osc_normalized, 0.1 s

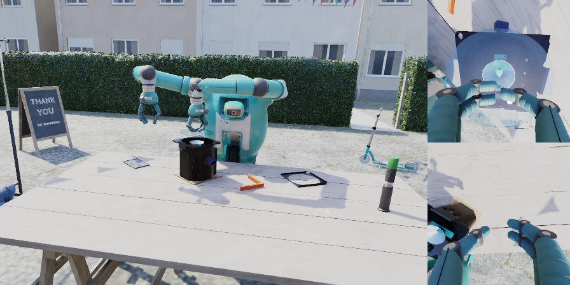R 397 -390 297, 0 1 -100, -1 -100 -1, 29, tips 0 -24 145, 12 23 147, -12 23 147. L 334 -164 241, -4 0 -100, 77 -64 -3, 3, tips 0 9 129, 12 -11 130, -12 -11 130. Base. Camera 1784 159 587, -95 -15 -26, -17 99 3

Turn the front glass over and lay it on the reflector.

[0.000, 0.000, 0.000, 0.000, 0.000, 0.000, 0.53, 0.000, 0.000, 0.000, 0.000, 0.000, 0.000, 0.000, 0.000, 0.000, 0.004, 0.001, -0.057, 0.000, 0.000, 0.000, 1.00, 0.000, 0.000, 0.000, 0.000, 0.000, 0.000, 0.000, 0.000, 0.000, 0.000, 0.000, 0.000]
